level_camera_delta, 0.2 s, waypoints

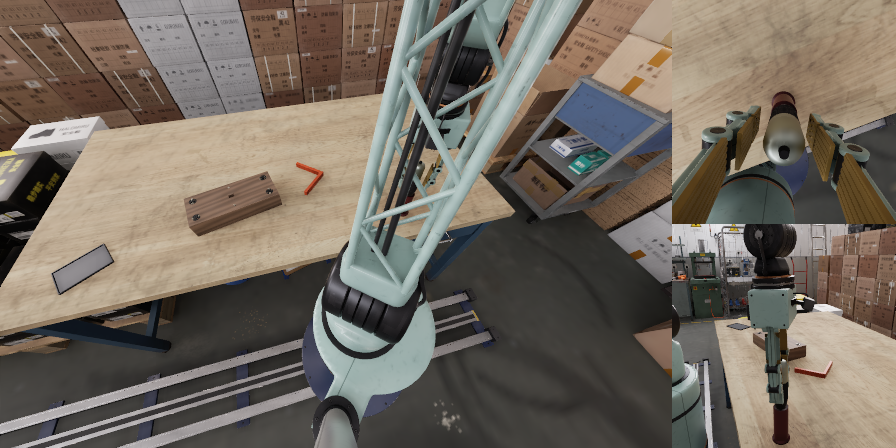R 247 506 517, 2 100 4, 96 -1 -26, 61. Base. Camera 668, 0 82 57, 100 0 0

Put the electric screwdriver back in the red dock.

R500500500500500500502 B500500500
